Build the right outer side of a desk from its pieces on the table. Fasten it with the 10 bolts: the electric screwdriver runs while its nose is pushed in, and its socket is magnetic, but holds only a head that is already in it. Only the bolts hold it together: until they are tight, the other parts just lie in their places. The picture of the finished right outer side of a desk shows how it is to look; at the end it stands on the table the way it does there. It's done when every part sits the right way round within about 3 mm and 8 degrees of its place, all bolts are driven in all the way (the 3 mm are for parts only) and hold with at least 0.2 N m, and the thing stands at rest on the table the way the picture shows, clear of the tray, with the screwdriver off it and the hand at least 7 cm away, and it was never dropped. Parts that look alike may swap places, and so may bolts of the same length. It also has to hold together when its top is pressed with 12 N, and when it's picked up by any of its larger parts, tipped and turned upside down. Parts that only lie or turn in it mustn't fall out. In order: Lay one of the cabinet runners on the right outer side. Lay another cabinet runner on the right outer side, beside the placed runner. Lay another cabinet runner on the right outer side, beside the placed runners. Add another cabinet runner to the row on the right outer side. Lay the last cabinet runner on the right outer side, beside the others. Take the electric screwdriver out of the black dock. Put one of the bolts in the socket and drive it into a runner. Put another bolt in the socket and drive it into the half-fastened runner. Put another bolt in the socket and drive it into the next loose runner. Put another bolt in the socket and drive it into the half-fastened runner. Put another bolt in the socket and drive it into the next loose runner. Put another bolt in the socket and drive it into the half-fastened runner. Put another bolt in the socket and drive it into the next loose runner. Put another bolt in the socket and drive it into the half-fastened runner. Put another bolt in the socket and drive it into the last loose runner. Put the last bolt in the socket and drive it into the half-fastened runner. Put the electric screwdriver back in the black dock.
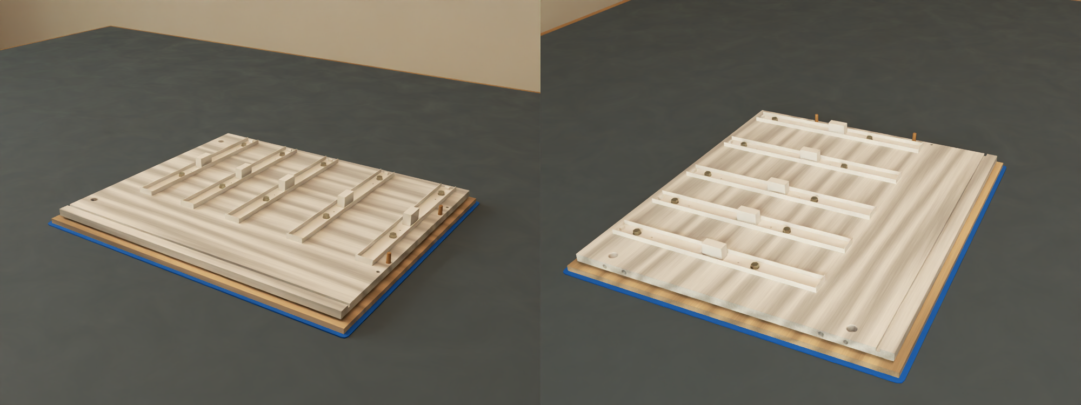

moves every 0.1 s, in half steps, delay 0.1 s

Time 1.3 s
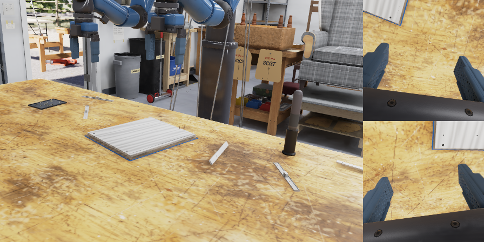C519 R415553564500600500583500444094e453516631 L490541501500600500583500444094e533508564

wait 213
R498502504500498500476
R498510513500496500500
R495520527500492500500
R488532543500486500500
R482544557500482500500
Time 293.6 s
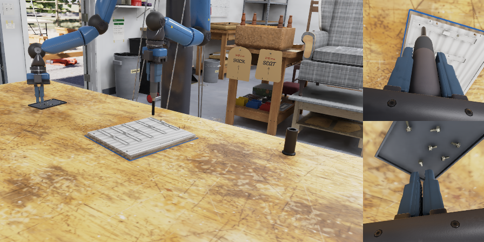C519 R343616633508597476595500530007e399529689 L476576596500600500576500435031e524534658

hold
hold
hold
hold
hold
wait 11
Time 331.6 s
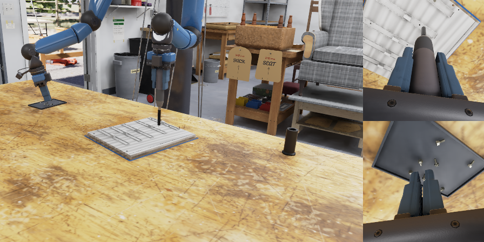C519 R348616644525597506477500597007e392525683 L484576565499600500592501462031e511534638

hold
hold
hold
hold
hold
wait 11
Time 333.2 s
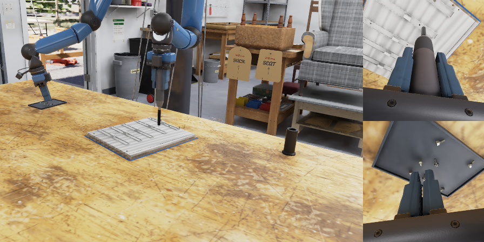C519 R348616644525597506477500597007e392525683 L484576565499600500592501462031e511534638

hold
hold
hold
hold
hold
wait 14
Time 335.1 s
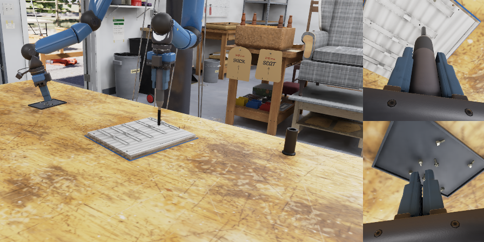C519 R348616644525597506477500597007e392525683 L484576565499600500592501462031e511534638

hold
hold
hold
hold
hold
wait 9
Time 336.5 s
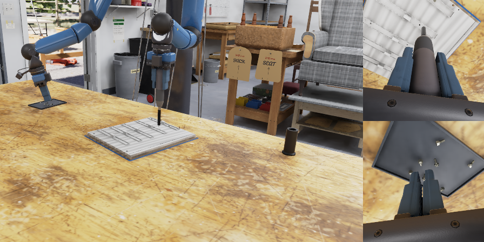C519 R348616644525597506477500597007e392525683 L484576565499600500592501462031e511534638

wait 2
R500500500
R500502500500498500500 L499500501
R500506500501496501500 L496502504
R501510501501496501500 L493504507
R501512501500496500500 L491506505
R499512501500496500500 L491508505
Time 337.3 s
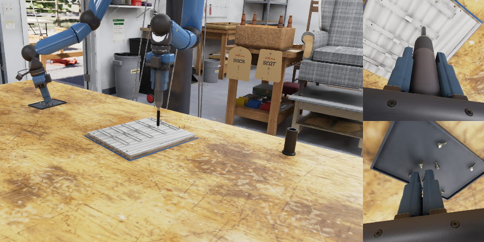C519 R349618644525597507474499597007e391524682 L482578566499600500592500462031e512534639

R499512501500496500500 L493508504
R500510500 L497508503
R500508500 L499506501
L500504500
R500504503 L500502500
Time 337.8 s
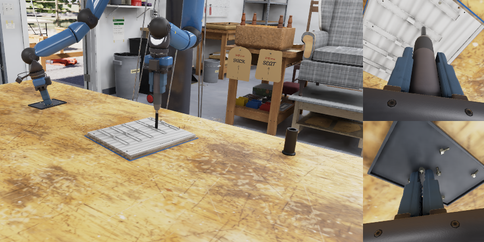C519 R348620644525597508472499596007e389523680 L481580567499600500592501462031e512534640

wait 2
R500504500500500500503
R500504500500500500503
R501504501500500500493
hold
R500504500
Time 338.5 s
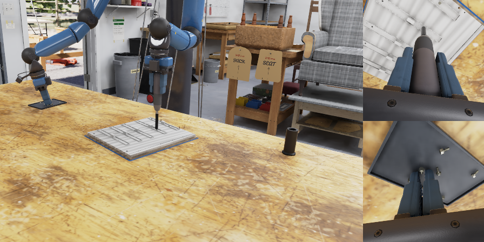C519 R348620644524597507472500596010e389523680 L482581567499600500592501462031e512534640

hold
hold
hold
L499498501
hold
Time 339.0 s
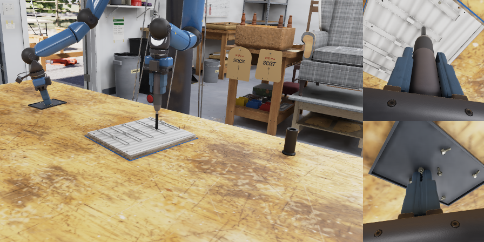C519 R348620644524597507472500596002e389523680 L482581567499600500592501462031e512534640

hold
hold
hold
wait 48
R501498504 L499498499
R501492504
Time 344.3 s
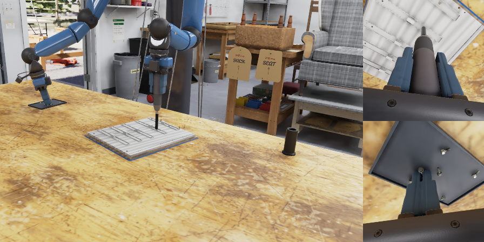C519 R348620644524597507472500596002e389523681 L482581567499600500592501462031e512534640

R501482499500506500500
R507476493500516500500 L503498500
R516478488500528500500 L504498502
R523484484500538500500 L503498503
R529490478501550499500 L501498504
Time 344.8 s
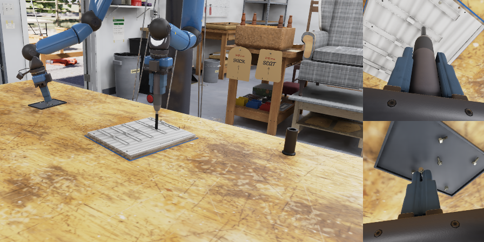C519 R350616642525597504488499599002e395526684 L482581567499600500592501462031e512534640

R534498474501558499500 L498498504
R534500472500560497500 L496498501
R534498472500562494500 L494498500501500499500
R534498472502562493500 L497498497
R532500470502560490500 L502498496
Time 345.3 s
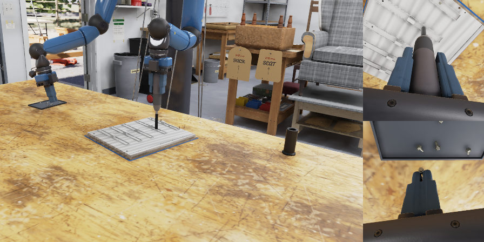C519 R359615634526596490543498590002e402530688 L481581567500600500592500462031e511534639

R532500470500560489500 L503498497
R534498472502562487500 L504498499
R535498473503560486500 L503500500
R534498472502560485500 L500504503
R534498472501560483500 L500506503
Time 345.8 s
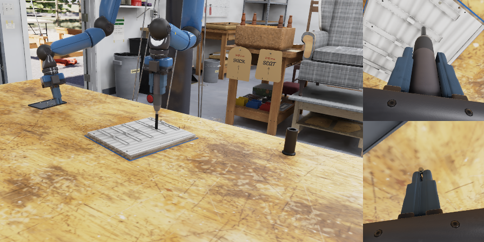C519 R369615626527593477585488552002e408532691 L481581566499600501592501462031e511534639

R534498472502558482500 L500508503
R534500472502558479500 L501510501
R532500470502558476500
R531498471502556476500 L500508500
R532498470504556475500 L500510500
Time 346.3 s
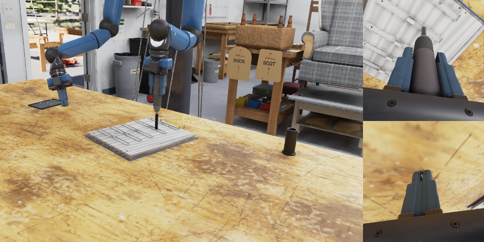C519 R378614618528588463595469499002e413533694 L481582567499600500592501462031e512534640

R535498470502556473500
R534496472503554470500 L501508501
R534496472501552469500 L501510501
R532498470503552468500
R534498472504552466500
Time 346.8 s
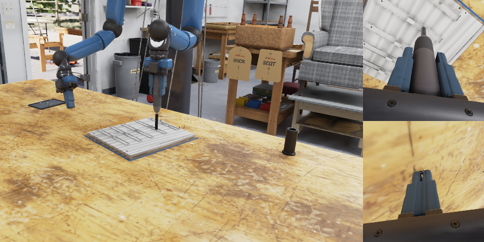C519 R387614610529582450570446453002e416534696 L481582567500600500592500462031e512534640

R532498473504552466500 L500510500
R532498473503550465500
R534496472503548462500 L501510501
R534496472503546459500 L501512501
R534498472503546459500
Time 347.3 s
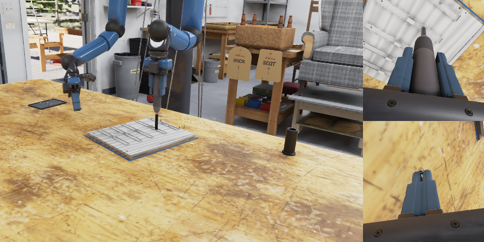C519 R396613602529573438518433429002e419534697 L481582567500600500592500462031e512534640

R534498472503546459500
R534496472503544456500
R532496470505542455500
R532496470505540455500
R534496472503540453500
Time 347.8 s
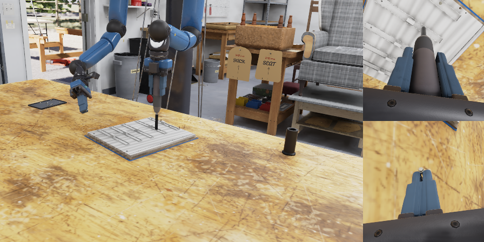C519 R405612594528563428460440431002e420534697 L481582567500600500592500462031e512534640

R532496473502538452500
R531494471503536453500
R531496471503532456500 L500510500
R528496474503526462500
R521494478501518472500
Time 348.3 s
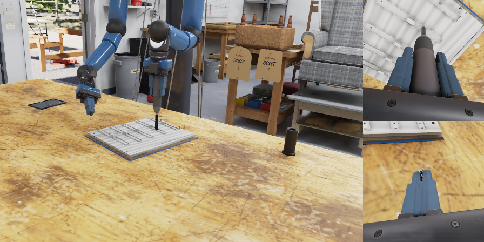C519 R414611586528553420418469451002e420534694 L481583567500600500592500462031e512534639

R515494484501510483500
R510498490500504492500
R503498494500502497500
hold
R501500499
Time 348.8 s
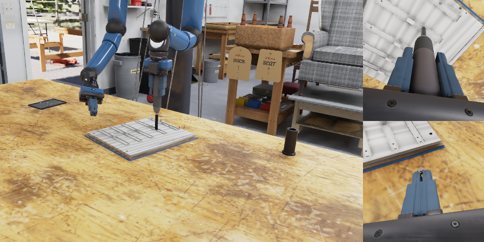C519 R417610583528550418412479458002e420533692 L481583567500600500593500462031e512534639

hold
hold
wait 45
L501506501
L501502501
L501498501
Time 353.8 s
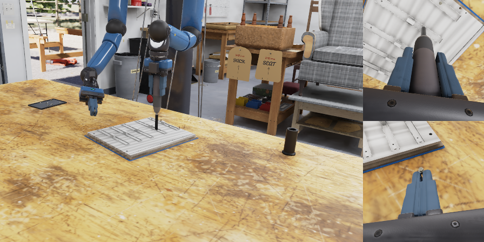C519 R417610583528550418412479458002e420533692 L481582567500600500592500462031e512534640

L500490500
L499480501500502500500
L490468507498506504500
L474464516494512508500
L455470525492522512500
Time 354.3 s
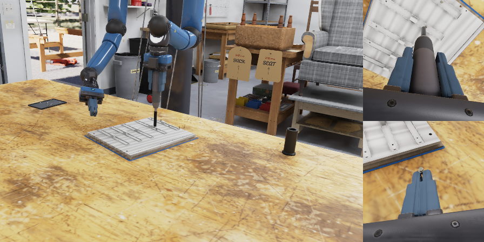C519 R417610583528550418412479458002e420533692 L479576568496600498590503457031e512535641

L436476534489532518500
L422480539482538522500
L415482543479540525500
L412482546478542523500
L412482546475542523500
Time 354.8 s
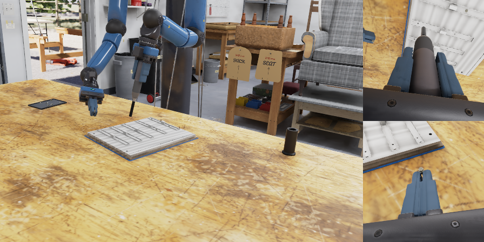C519 R417610583528550418412479458002e420533692 L458571579475596487568508428031e517535650

L415484543474540522500
L424492535475534517500
L438498527480526513500
L457504515487516509500
L473506506494508505500
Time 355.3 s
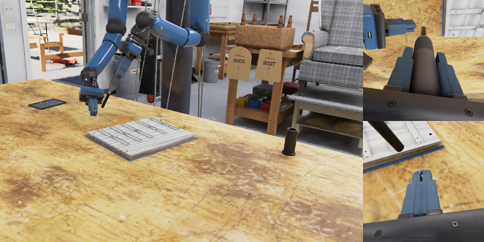C519 R417610583528550418412479458002e420533692 L439570588456587479545501411031e522534654

L487508501497504503500
L494504500
hold
hold
hold
hold
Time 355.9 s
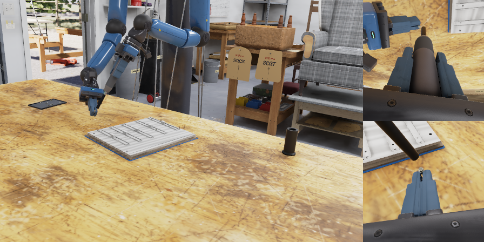C519 R417610583528550418412479458002e420533692 L437571588455587478543500410031e522534653

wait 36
L500498503
L497500508
L495500513497500500500
L494498514
L492500512
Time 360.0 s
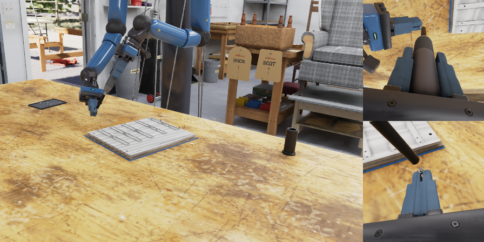C519 R417610583528550418412479458002e420533692 L436572590455587477543499410031e523534654

L495504507
R500498500 L499508501
L499508499
R500500500 L499506499
L497504500
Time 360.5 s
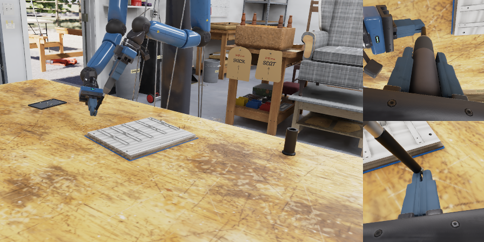C519 R417610583528550418412479458002e420533692 L435574591455587477543499410031e523534654

L497502500
L497500500
R501496501 L494498497
L492496497500500497500
L486494494503500492500
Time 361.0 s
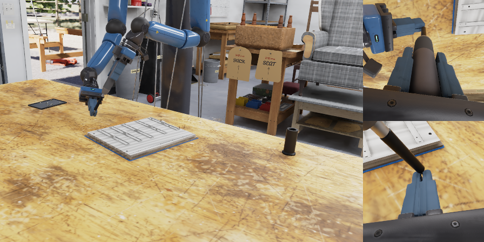C519 R417610583527550418412479458002e420533692 L434574590456587478543499410031e522534652

L475490488509500483500
L467488482511500476500
L463488480512500475500
L465488483514488479500
L476490489516460488500
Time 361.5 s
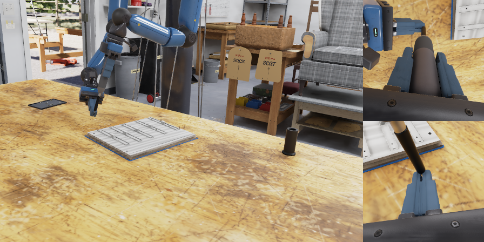C519 R417610583527550418412479458001e421533692 L426571586477597488546500411031e503534638

L487494495517438498500
L496496498514430506500
L500496500512430510500
L501498499512430510500
L500498500512428510500
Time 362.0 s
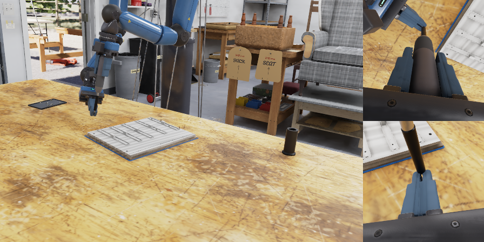C519 R417610583528550418412479458002e420533692 L424570586482598490590512458031e499533636

L499498499511430509500
L497498500511434509500
L496498498511438509500
L496496498507452507500
L497496500503476506500
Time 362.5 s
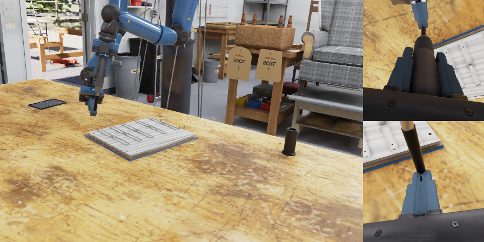C519 R417610583528550418412479458001e420533692 L424570586483598490597518517031e498532635

L497498500
hold
hold
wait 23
R501500501500498500514 L500498500
R501500501500498500513 L503498500
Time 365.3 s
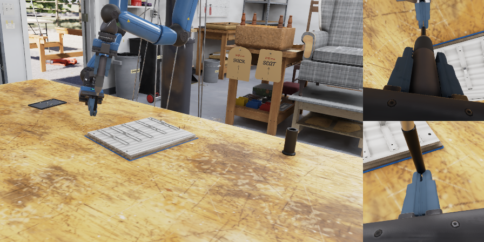C519 R417610583528550418412479458001e420533692 L424570586483598490596519520031e498532635

L504498502
R501500501 L503498503
R501502501 L503496503
R499506501 L503490503
R490508507503500506495 L504486502
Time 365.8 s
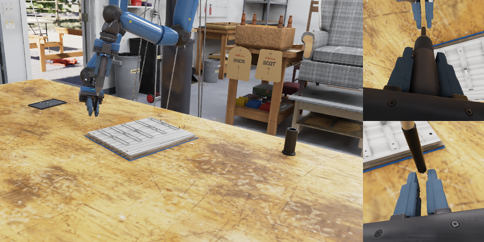C519 R417611583528550418412479457014e420533692 L425570586481598489596520519031e499533636

R477506519508498514500 L507482502501504499500
R462502533513494520500 L513482502500508497500
R446498547519492529500 L521482502499512496500
R436494557524490535500 L530488503497518494500
R425492567528488539500 L541496500499526493500
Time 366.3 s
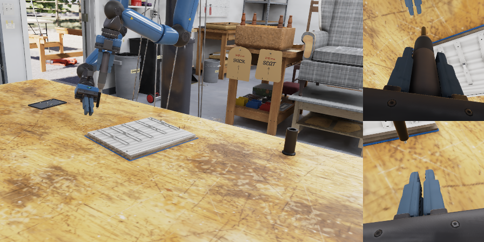C519 R407611592521564426420469450008e422534700 L428566586483598490598518512031e501533637

R418490573531486542500 L552502498499532490500
R416492575534482542500 L560508497499538490500
R416494575535482541500 L565514497500544489500
R415500576537480540500 L564514495500546489500
R415506576537478537500 L562514497502544487500
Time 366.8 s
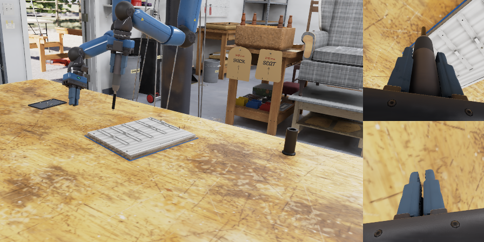C519 R384609612501588452443461427008e424535705 L444569585490599495597509476031e507534640

R416512575538478535500 L561514498502544487500
R418516576541478533500 L559516499502542490500
R416518577543478531500 L552516498502536493500
R419518575541478530500 L541514497502530493500
R427516568540478526500 L530512497500522494500
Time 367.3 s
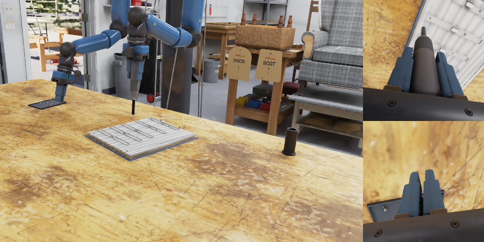C519 R361613634479597485471479407008e421535702 L460573584497600499581502442031e512535644

R440514559535482520500 L521510499502514496500
R457508539524488514500 L511506500
R475504523515492508500 L503502500500502500500
R491502511508496503500
hold
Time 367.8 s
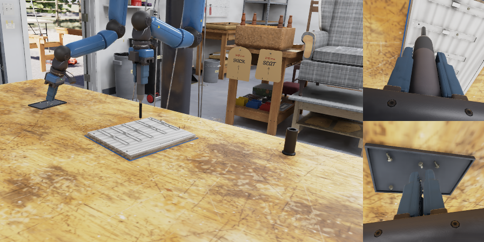C519 R349616646467594505484499401008e418534699 L464576584500600500575500434031e513535645

R500500500
R500500500
hold
hold
hold
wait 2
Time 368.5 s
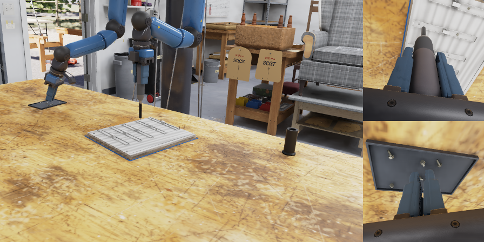C519 R349616646466594505484500401008e418534699 L464576584500600500575500434031e513535644

hold
hold
hold
hold
hold
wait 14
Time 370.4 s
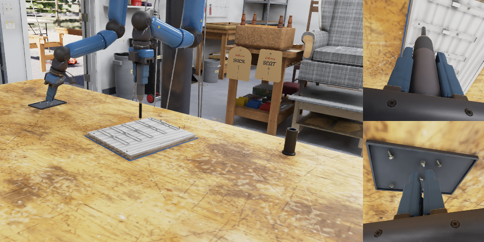C519 R349616646466594505484500401008e418534699 L464576584500600500575500434031e513535644

hold
hold
hold
hold
hold
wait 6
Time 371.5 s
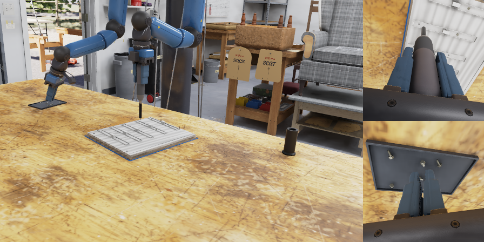C519 R349616646466594505484500401008e418534699 L464576584500600500575500434031e513535644

hold
hold
hold
hold
hold
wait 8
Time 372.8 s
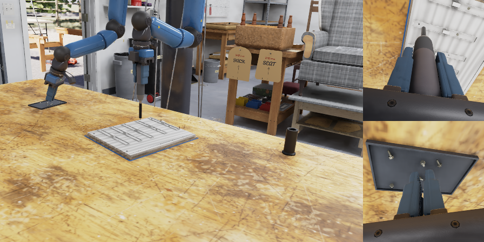C519 R349616646466594505484500401008e418534699 L464576584500600500575500434031e513535644

hold
hold
hold
hold
hold
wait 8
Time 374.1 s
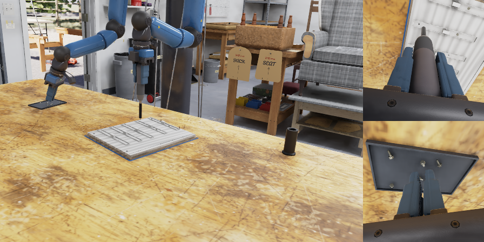C519 R349616646466594505484500401008e418534699 L464576584500600500575500434031e513535644

hold
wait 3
R500500500 L500498503
R499502499 L498500504
R497506500 L495502507
R496508498 L493506510
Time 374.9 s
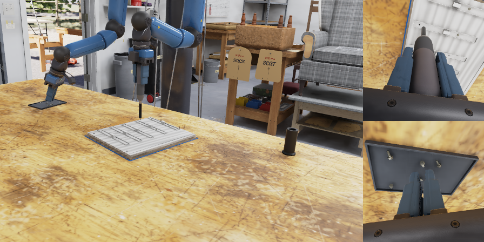C519 R349617646467594505484500401008e418534699 L463576584500600500575500434031e513535645

R496510498 L493508510
R496514498 L494510508
R497512500 L495508507
R500508500 L498506504
R500506500 L500506503
